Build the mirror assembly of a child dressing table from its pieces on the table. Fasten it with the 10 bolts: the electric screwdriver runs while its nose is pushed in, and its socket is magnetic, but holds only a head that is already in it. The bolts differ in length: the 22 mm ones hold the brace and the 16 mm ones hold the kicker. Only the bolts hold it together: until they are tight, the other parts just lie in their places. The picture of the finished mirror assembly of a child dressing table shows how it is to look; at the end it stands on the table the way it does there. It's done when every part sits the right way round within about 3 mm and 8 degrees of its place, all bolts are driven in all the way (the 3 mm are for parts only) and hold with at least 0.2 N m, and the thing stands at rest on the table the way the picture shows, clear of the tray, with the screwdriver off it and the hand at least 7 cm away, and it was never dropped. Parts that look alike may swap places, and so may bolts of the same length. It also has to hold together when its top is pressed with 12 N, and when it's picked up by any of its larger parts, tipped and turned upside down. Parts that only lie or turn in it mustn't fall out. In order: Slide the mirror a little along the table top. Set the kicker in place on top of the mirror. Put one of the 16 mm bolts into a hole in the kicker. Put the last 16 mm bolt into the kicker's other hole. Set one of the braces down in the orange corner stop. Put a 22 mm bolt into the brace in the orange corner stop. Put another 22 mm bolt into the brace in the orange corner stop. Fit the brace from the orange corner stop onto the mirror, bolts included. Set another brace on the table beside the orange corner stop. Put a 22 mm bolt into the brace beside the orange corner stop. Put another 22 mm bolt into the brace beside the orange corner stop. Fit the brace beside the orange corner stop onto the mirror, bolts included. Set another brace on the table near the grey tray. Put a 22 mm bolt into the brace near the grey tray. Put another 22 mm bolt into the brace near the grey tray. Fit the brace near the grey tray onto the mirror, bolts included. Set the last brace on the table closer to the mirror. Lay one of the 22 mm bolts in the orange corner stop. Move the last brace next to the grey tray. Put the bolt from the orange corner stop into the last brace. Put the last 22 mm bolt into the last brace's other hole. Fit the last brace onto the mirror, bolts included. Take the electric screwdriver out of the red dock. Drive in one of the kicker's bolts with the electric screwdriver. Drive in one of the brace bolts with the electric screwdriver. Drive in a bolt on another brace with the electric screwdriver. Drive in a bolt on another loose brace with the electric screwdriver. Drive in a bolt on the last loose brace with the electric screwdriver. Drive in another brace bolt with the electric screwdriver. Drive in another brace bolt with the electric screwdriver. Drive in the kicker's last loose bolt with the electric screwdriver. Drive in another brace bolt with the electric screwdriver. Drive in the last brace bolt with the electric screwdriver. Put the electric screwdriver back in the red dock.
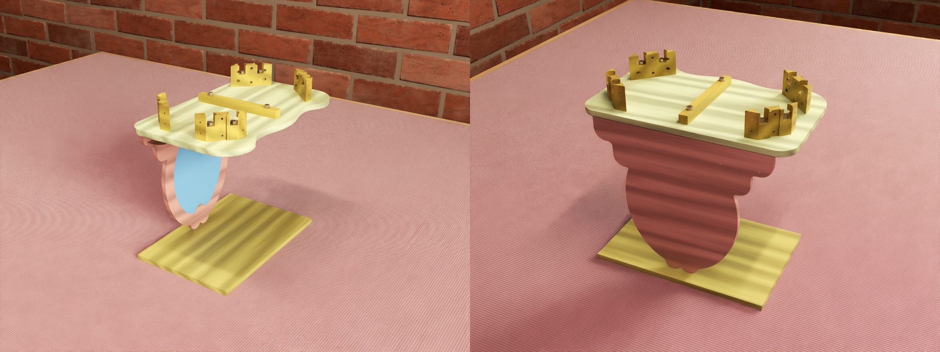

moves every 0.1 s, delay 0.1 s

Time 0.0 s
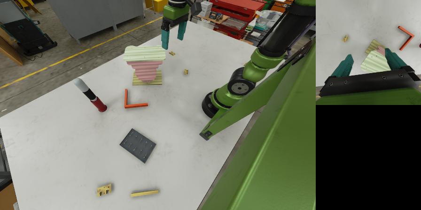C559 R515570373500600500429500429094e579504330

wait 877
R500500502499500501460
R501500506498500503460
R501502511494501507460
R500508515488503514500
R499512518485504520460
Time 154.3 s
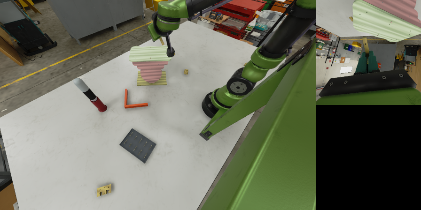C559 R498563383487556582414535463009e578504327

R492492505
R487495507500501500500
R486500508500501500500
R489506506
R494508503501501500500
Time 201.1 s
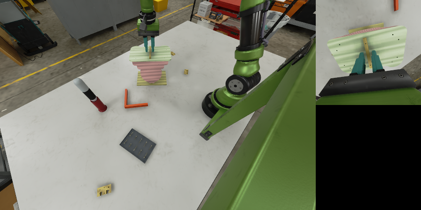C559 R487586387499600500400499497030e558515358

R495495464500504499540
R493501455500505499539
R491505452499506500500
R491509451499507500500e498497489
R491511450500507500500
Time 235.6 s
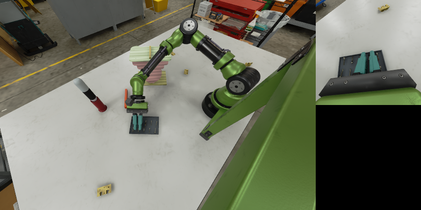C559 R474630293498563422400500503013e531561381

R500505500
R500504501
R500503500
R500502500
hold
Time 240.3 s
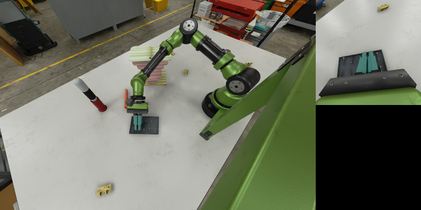C559 R474629293497563423400500504007e532560381

R506472525514497502500
R508470535520496503500e522449486
R509470540523495503500
R509471543524495503500
R509472545525494503500
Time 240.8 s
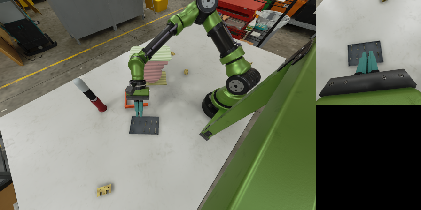C559 R477615308498583444400495497007e541537375

R508472548525494503500
R508472549524495503500e525470476
R508473550524495503500
R509474550525494503500
R509474551525494503500
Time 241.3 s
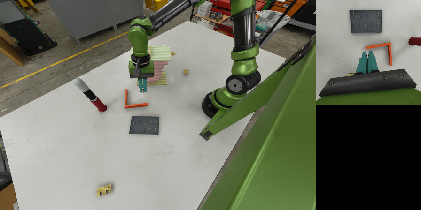C559 R482600333495599485401493485007e556518361

R508475551525495503500e522483475
R508476551525495504500
R508477550524495503500
R509478548522496503500
R508483542519496503500
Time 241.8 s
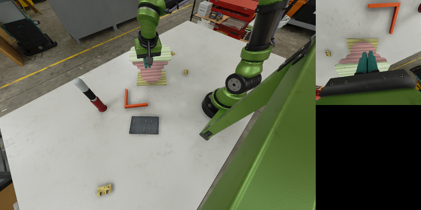C559 R486586360488595529404496473007e567508347

R507490534515497502500
R504498524509498501500
R502504516505499500500
R501509508
R500511503
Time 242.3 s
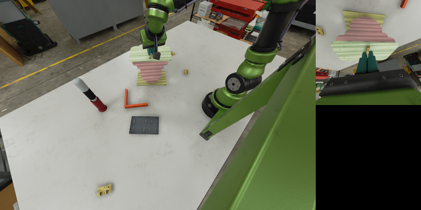C559 R489582376483585549405500467007e572506341

hold
R499502499
hold
hold
hold
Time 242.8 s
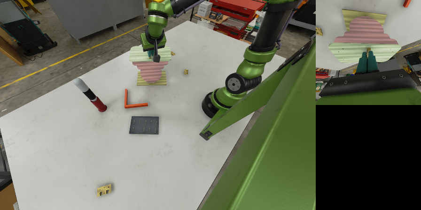C559 R489585377483585550405500467007e571506343

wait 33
R500501500
R499502500
R499503501
R500503501
hold
R500502500
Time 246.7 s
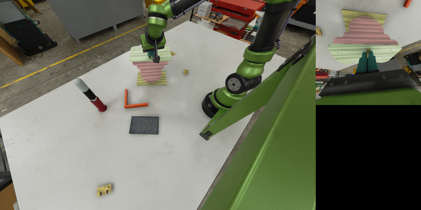C559 R489586377483585550406500467007e570507344

R500502500
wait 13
R500500500500500500504
hold
hold
hold
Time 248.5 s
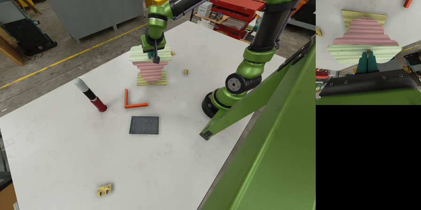C559 R489587377483585550405500467007e570507344

hold
hold
hold
hold
hold
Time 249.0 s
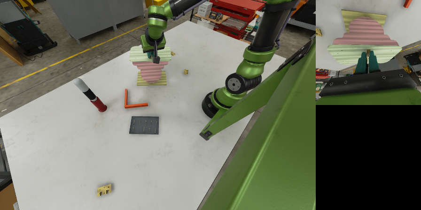C559 R489587377483585550405500467011e570507344

hold
hold
hold
hold
hold
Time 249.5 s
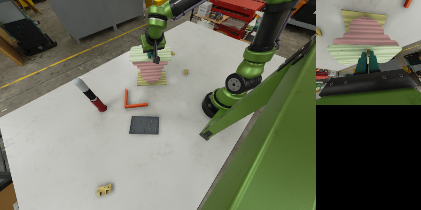C559 R489587377483585550405500467011e570507344

hold
hold
hold
hold
hold
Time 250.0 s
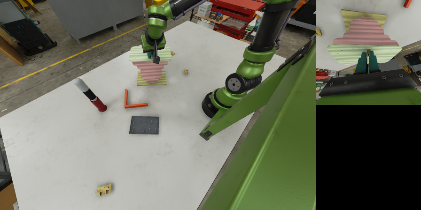C559 R489587377483585550405500467011e570507344

hold
hold
hold
hold
hold
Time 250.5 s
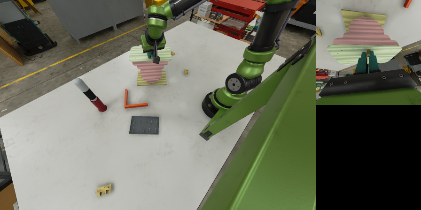C559 R489587377483585550405500467011e570507344

hold
hold
hold
hold
hold
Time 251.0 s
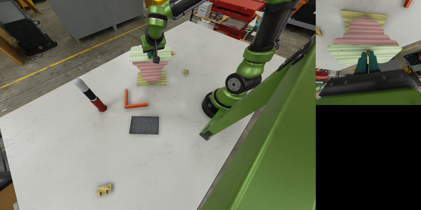C559 R489587377483585550405500467011e570507344

hold
hold
hold
hold
hold
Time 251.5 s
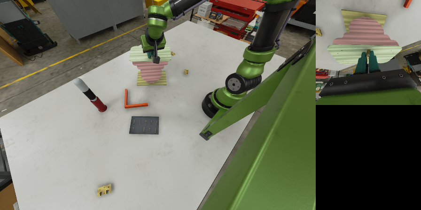C559 R489587377483585550405500467011e570507344

hold
hold
hold
hold
hold
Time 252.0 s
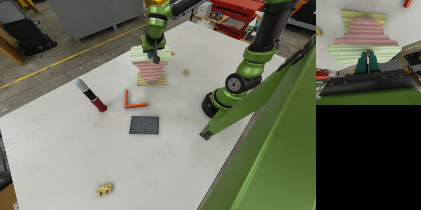C559 R489587377483585550405500467011e570507344

hold
hold
hold
hold
hold
